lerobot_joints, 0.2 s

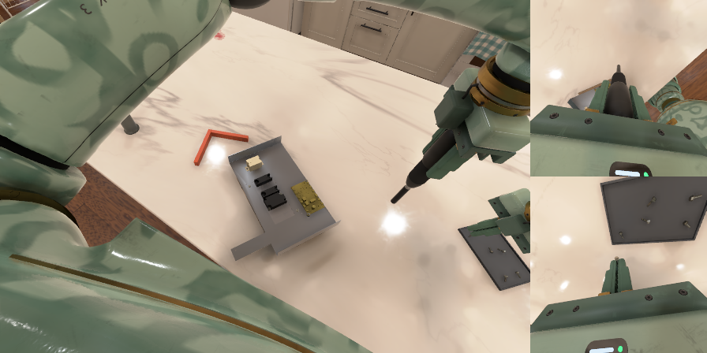R joints 38 30 -20 79 88 -117 -85, 523 -303 64, 5 22 -97, -67 -71 -20, 2. L joints 112 -6 -101 74 138 -100 36, 446 -95 294, 0 1 -100, -96 -29 0, 34. Torso joints 339. Base. Head 28 58. Camera 127 32 600, 47 25 -85, 47 -88 0
{"right_j1.pos": 37.8, "right_j2.pos": 30.2, "right_j3.pos": -20.2, "right_j4.pos": 79.0, "right_j5.pos": 87.7, "right_j6.pos": -116.9, "right_j7.pos": -84.9, "right_grip.pos": 2, "left_j1.pos": 111.6, "left_j2.pos": -6.5, "left_j3.pos": -100.6, "left_j4.pos": 74.4, "left_j5.pos": 138.5, "left_j6.pos": -100.0, "left_j7.pos": 35.6, "left_grip.pos": 31, "t1.pos": 338.8, "forward.pos": 0.0, "left.pos": 0.0, "turn_left.pos": 0.0, "pan.pos": 28.1, "tilt.pos": 57.9}

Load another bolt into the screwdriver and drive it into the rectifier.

{"right_j1.pos": 34.5, "right_j2.pos": 30.6, "right_j3.pos": -18.2, "right_j4.pos": 83.7, "right_j5.pos": 90.1, "right_j6.pos": -114.2, "right_j7.pos": -62.1, "right_grip.pos": 0, "left_j1.pos": 111.6, "left_j2.pos": -6.5, "left_j3.pos": -100.6, "left_j4.pos": 74.4, "left_j5.pos": 138.5, "left_j6.pos": -100.0, "left_j7.pos": 35.6, "left_grip.pos": 22, "t1.pos": 339.0, "forward.pos": 0.0, "left.pos": 0.0, "turn_left.pos": 0.0, "pan.pos": 28.0, "tilt.pos": 57.9}
